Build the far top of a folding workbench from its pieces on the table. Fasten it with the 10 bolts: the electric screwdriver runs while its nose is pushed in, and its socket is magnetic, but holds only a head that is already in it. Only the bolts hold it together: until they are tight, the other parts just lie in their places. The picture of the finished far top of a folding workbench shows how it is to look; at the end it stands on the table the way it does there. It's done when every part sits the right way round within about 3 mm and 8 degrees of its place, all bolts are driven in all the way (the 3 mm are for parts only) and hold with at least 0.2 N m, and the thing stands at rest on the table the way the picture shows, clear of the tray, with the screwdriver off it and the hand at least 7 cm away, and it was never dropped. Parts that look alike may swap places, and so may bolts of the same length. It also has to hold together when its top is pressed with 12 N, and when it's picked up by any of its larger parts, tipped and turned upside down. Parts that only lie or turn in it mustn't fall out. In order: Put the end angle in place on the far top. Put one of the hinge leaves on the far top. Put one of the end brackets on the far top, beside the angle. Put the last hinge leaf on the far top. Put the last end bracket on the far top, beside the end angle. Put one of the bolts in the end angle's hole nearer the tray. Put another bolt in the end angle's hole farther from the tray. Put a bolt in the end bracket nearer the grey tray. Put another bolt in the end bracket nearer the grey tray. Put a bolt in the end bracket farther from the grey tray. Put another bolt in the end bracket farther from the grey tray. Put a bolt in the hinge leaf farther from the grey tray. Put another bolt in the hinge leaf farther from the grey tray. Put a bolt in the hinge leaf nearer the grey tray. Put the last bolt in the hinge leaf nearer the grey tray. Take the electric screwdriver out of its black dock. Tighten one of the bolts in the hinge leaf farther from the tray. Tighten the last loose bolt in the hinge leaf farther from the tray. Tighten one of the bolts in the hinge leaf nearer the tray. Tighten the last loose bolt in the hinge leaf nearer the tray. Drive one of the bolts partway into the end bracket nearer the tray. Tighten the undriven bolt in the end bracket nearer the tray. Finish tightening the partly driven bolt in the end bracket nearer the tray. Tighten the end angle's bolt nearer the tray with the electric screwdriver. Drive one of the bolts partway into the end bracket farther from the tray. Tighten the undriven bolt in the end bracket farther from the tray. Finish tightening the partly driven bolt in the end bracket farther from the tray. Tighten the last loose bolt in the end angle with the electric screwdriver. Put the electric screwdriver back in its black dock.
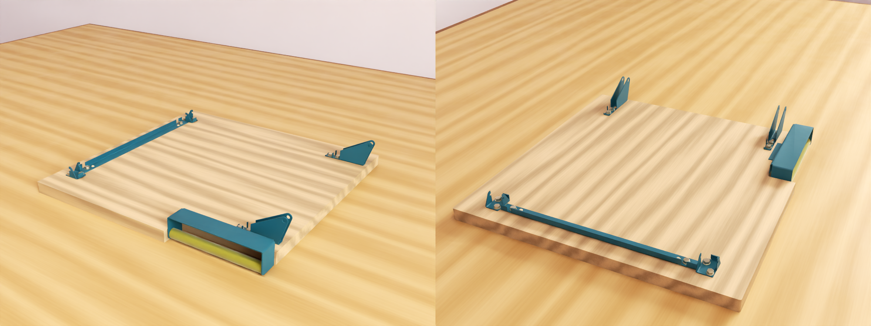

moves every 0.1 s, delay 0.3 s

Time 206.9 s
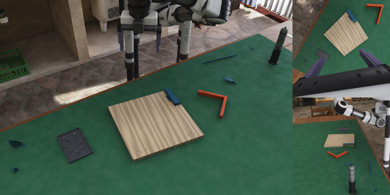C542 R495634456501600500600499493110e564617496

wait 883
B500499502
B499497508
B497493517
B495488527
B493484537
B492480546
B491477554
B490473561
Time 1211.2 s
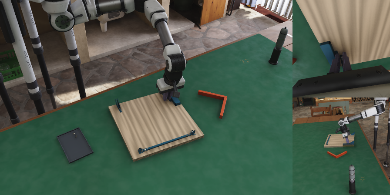C542 R523719488490597520408499460010e497632555

R499485504
R499490502
R499496501
hold
hold
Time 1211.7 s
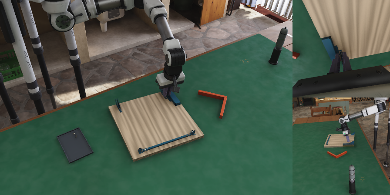C542 R523713489490598520408499460010e496629557

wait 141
R500499500500500500507
R497496498
R493492496499501500500
R484488491495502501500
R476487487491503502500
R467489481487506503500e495506520
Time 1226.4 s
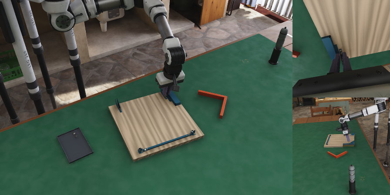C542 R522712489490597520408499460010e496628558

R460492476483508504500
R454496473479510504500
R452498472477511503500
R451499471476511502500
R451499471475510502500
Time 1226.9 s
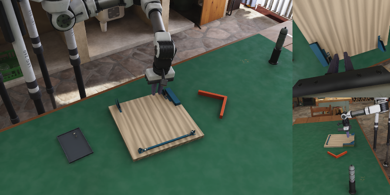C542 R509706482488599504405490469017e494629565

R450498471475510501500
R451497471475510500500
R451497471475510499500
R451498471475509498500
R450498472475508497500
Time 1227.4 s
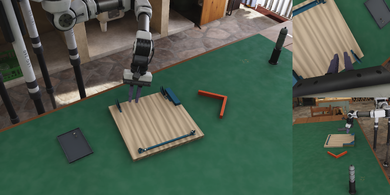C542 R484706467482592466403479494017e489642577

R450497472475508497500
R452497474475507496500
R454498475477506496500e482553498
R458503478480505496500
R463509480484504497500
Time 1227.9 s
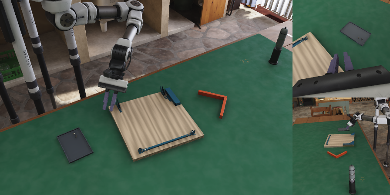C542 R459704453477571434403486518017e484661581

R470517484490502498500
R477523488495501499500
R483525492
R486523494
R491518496500500500500
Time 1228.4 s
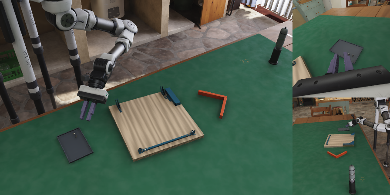C542 R439707442475549416404499528017e474686579

R494512497
R498506498
hold
hold
hold
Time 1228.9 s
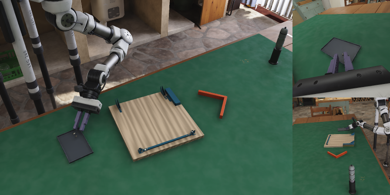C542 R432717439475547415404500529017e468696576

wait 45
R499500499
R498500496
R497500493
R497501491
R498502492
R498503494
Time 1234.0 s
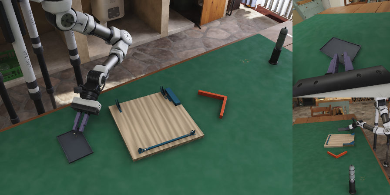C542 R432718438474547416404500529017e468697575

R500503497
R500503499
hold
R500501500
hold
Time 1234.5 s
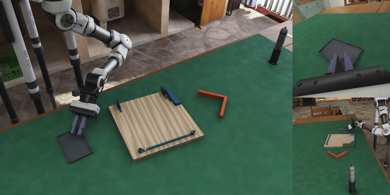C542 R431719435474547416404500529017e468700571

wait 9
R501500499
R503500499
R504500499
R504500499
R503500499
R504500499
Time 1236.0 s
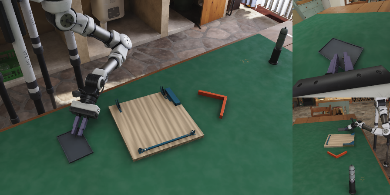C542 R431719434475547416404500529017e468700571

hold
hold
R500499500
R500497500
R500496501500503500500
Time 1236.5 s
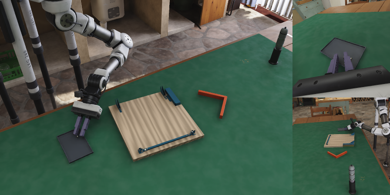C542 R433719434475547416404500529017e469699571

R500496502501507499500
R500498504501512499500
R499499505501515500500
R499499506501517500500
R500499505500516500500e540434476
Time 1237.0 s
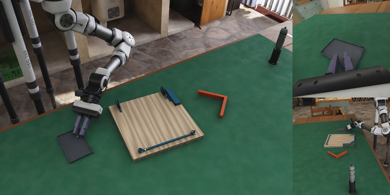C542 R433718434471548417406500533017e473695570

R501499504499514500500e525455481
R501500503499511501500
R500500503499508501500
R499499501499504501500
hold
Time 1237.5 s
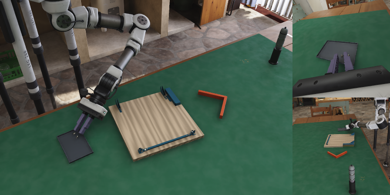C542 R433718437450549428418500557017e492667562

hold
hold
R500500501
hold
hold
hold
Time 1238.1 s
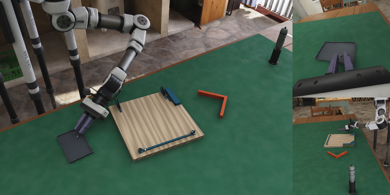C542 R433717437445547431422500563017e492669562

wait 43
R500501500500498500500e503491498
R501501500500495500500
R501500500500492500500
R501500500500491500500
R500499501500492500500
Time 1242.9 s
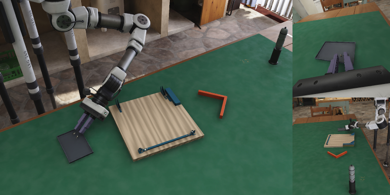C542 R433718438446547430421500561017e492668562

R500499500500493500500
R501499500500495500500e489521512
hold
hold
hold
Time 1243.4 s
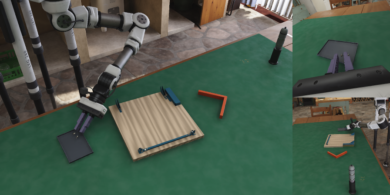C542 R433717438456547424413500550017e491668564

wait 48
R500500499500500500496
hold
R499501498500501500500
R498501497500501500507
R498502496500501500500
R498501496500502500500
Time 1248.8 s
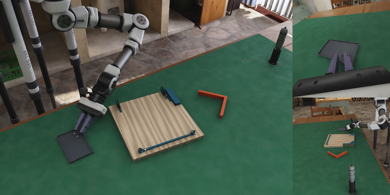C542 R433718437457548423413500549013e490669565

R498501496
R497502496
R498502496500501500500
R499503498
R500504499
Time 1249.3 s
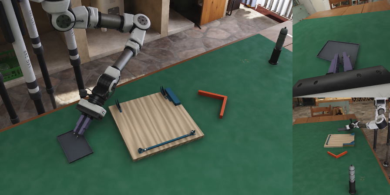C542 R432718435455548425414500551014e492668561

R499504500
R499503500
hold
hold
hold
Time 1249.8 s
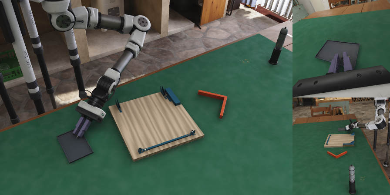C542 R432720435454548425415500552014e492669559

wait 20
R500500500500500500497
hold
hold
hold
hold
R500500500500500500497
hold
R500500500500500500497
hold
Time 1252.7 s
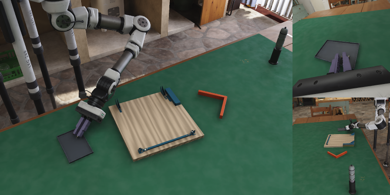C542 R432720435454548425415500552011e492669559

hold
R500500500500500500508
hold
hold
hold
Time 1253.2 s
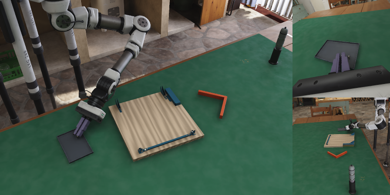C542 R432720435454548425415500552005e492669559

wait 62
R501499500
R501496500
R502490502
R505483504
R510476508
R514469511502500501500
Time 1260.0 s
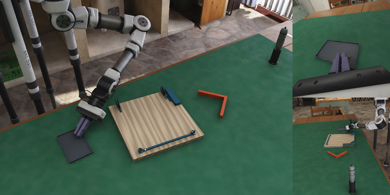C542 R432720435454548425415500552005e492668560

R518471514507498501500
R520476516513497502500
R521486518520494503500
R521495519526492503500
R521501520530489502500
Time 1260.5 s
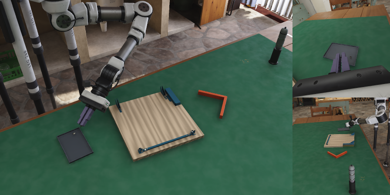C542 R437707439455550427414497551005e495650563

R522504520531487501500
R522504521531486500500
R522504521531485499500e497464476
R522503522531484497500e500483480
R523503522530483495500e502492480
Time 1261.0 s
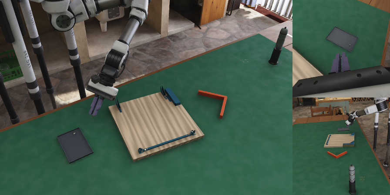C542 R448705449462577449408475530005e495624559

R523503522529483494500e504499479
R523502522529482492500e504503477
R522505521526483491500e503500476
R522508520522486491500e504504480
R520511517516490493500e504508487
